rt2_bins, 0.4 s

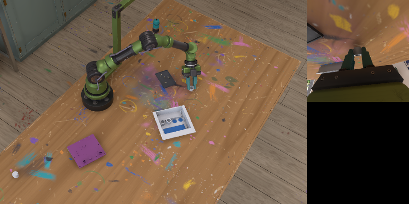R 377 351 33, 37 -34 -86, 68 74 0, 25. Camera 841 -889 1657, -29 51 -81, 83 56 6

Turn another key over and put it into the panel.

0 126 129 119 98 93 130 148
